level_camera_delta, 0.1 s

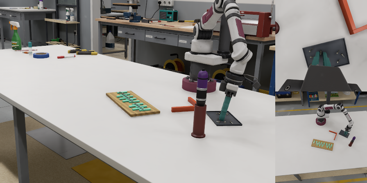R 330 436 1210, -19 98 4, 24 0 97, 11. Camera 1213, 1 27 96, 100 -2 0

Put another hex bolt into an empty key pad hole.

R500501500500500500496
